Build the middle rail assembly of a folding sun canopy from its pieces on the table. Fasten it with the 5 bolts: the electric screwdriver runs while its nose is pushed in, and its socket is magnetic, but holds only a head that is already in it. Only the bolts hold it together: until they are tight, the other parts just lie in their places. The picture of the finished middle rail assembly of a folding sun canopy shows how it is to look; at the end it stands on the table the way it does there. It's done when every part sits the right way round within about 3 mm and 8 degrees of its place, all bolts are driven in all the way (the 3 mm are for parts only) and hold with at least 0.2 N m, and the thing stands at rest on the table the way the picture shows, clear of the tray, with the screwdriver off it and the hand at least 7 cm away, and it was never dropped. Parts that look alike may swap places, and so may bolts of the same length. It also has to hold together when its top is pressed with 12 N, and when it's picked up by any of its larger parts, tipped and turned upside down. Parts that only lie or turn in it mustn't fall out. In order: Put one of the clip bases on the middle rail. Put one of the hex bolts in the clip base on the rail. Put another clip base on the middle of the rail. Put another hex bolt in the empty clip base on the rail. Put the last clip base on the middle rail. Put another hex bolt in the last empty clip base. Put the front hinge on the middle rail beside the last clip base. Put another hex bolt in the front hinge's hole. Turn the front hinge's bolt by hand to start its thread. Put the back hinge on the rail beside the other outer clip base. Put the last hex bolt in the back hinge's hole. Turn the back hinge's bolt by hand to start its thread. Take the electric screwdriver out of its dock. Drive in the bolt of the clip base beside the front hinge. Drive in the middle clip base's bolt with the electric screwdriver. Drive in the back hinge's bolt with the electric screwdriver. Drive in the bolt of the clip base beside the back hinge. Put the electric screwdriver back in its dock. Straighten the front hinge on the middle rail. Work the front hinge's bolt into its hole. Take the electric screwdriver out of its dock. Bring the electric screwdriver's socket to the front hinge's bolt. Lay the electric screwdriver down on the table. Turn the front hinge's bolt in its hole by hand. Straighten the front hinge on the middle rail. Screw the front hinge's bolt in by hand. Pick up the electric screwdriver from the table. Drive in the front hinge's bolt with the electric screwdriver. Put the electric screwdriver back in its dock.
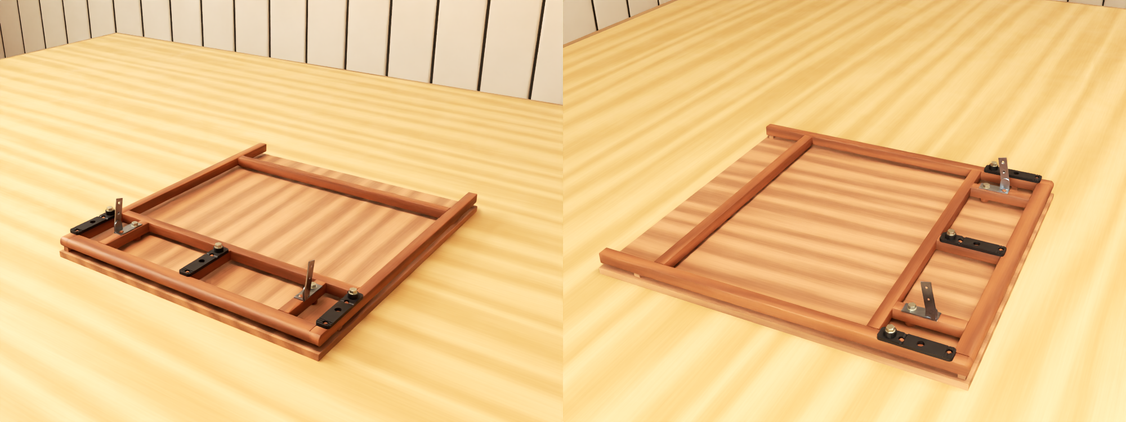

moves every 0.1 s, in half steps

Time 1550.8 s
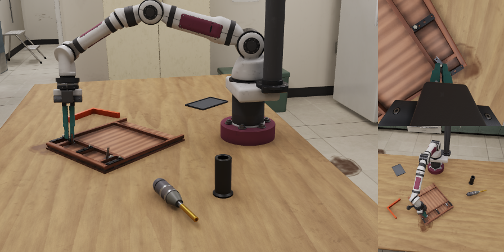C519 R409617566498597478402493481005

hold
R501524496502496500500
R501524494
hold
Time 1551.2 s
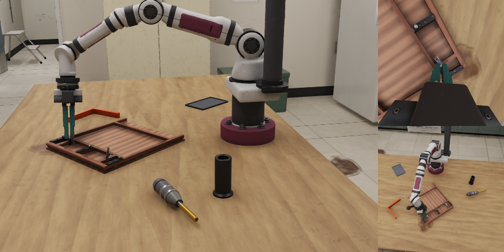C519 R409617566498597478402493480005

R501524494500496500500
hold
R501524494500496500500
hold
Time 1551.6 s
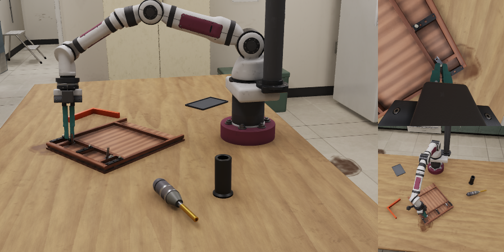C519 R409617566498597478403493478005

R501524494500496500500
hold
R501524494500496502500
hold
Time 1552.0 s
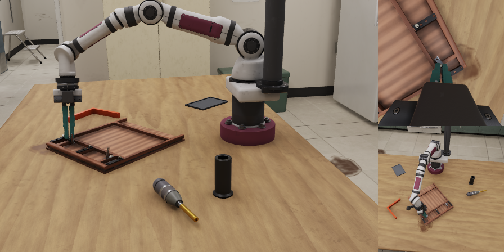C519 R409617566498597478403493477005

R501524494500496500500
R501524496500496500500
R501524496500496500500
R501524496502496500500
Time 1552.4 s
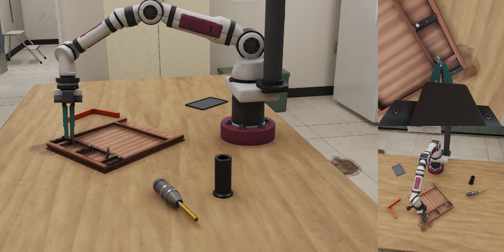C519 R409617566498597477403492476005

R501524496502496500500
R501524496500496502500
R501524496500496502500
R501524496502496500500
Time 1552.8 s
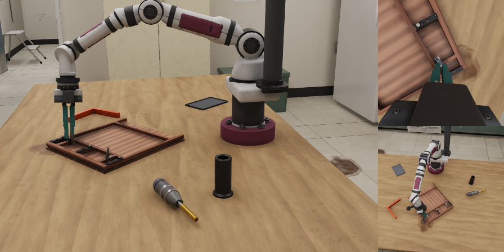C519 R409617566498597477404492474005

R501524496502494500500
hold
hold
R501524496500496500500
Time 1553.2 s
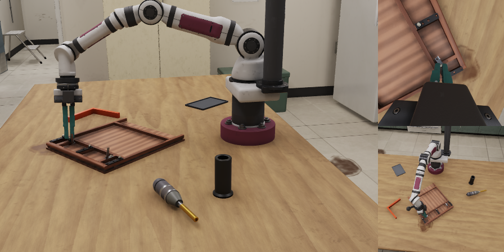C519 R409617566498597478404492473005

hold
R501524496502496502500
R501524496502496502500
hold
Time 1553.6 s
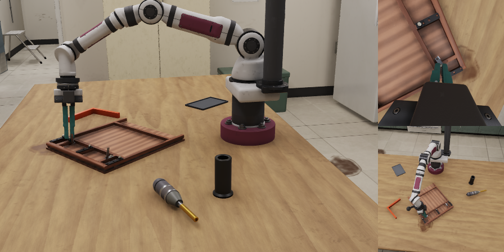C519 R409617566497597478405491471005

R501524496500496500500
hold
R501524496502496500500
R501524496502494500500
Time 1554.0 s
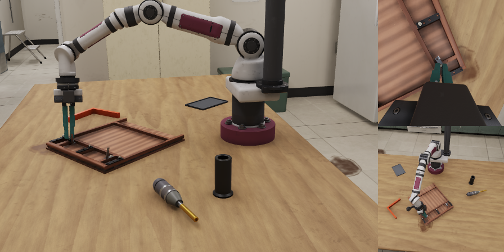C519 R409617566498597478405491470005

hold
hold
R501524496500496502500
hold
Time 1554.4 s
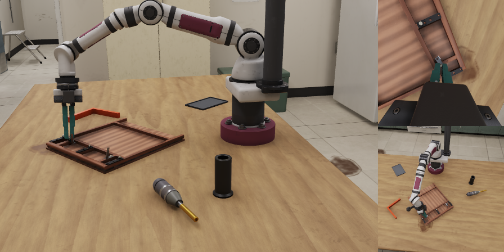C519 R409617566498597478406491468005

R501524496502496500500
R501524496502496500500
hold
R501524496500496502500
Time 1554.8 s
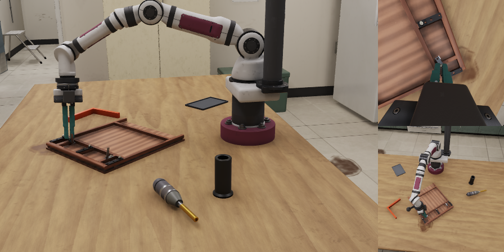C519 R409617566498597478406490467005

hold
R501524496502496500500
R501524496502496500500
hold
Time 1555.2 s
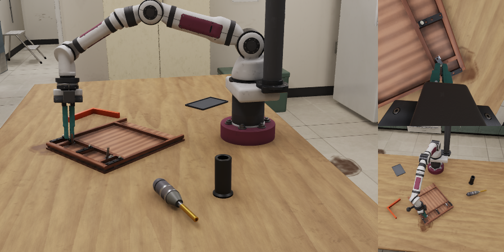C519 R409617566498597478407490465005

R501524496500496500500
R501526496500494500500
hold
R503526497502496502500
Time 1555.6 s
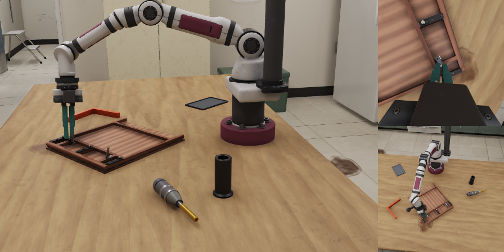C519 R409617566498597477407490464005

hold
R503524497502496500500
hold
R503524497500496500500
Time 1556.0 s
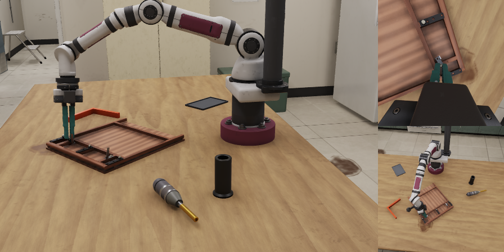C519 R409617566498597478408489463005

R503524495500496500500
R503524495502496500500
R503524495502496500500
R503524497500496500500
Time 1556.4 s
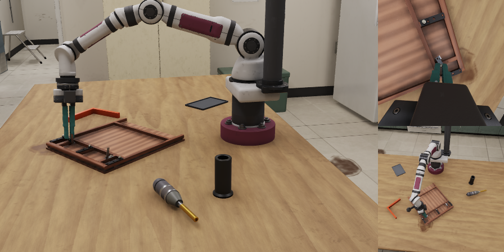C519 R409617566497597478409489461005

R501524496500496500500
hold
R501524496502496500500
R501524496502494500500
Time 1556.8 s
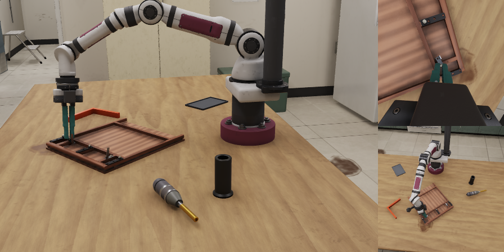C519 R409617566498597478409489460005

hold
hold
R501524494500496502500
hold
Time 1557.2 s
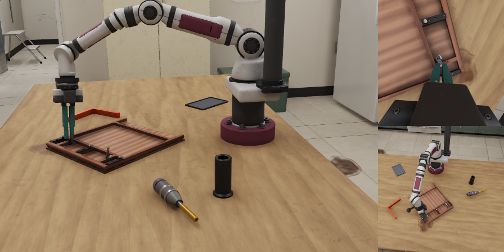C519 R409617566498597478410488458005

R501524494500496500500
hold
hold
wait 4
R501522496500498500509
